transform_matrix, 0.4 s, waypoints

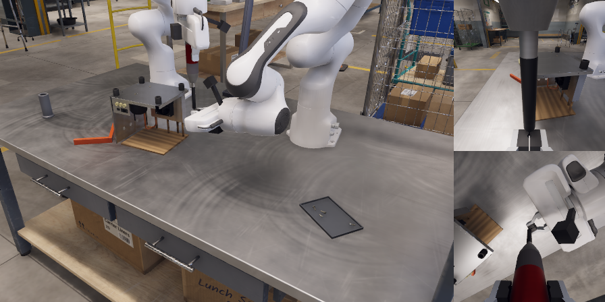R 458 159 1128, 0 0 -100, 55 84 0, 34. L 459 169 959, 0 -99 -16, -100 0 -1, 1. Camera 1266 853 1408, -71 -51 -48, -58 81 0
right matrix: -0.836 0.549 -0.001 0.458 0.549 0.836 -0.001 0.159 0.001 -0.002 -1.000 1.128; gripper: 0.034
left matrix: -0.006 -1.000 0.001 0.459 -0.161 0.000 -0.987 0.169 0.987 -0.007 -0.161 0.959; gripper: 0.001

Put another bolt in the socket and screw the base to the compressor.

right matrix: -0.835 0.550 -0.009 0.458 0.550 0.835 -0.002 0.159 0.006 -0.006 -1.000 1.129; gripper: 0.000
left matrix: -0.007 -1.000 0.002 0.459 -0.161 -0.001 -0.987 0.169 0.987 -0.007 -0.161 0.959; gripper: 0.012
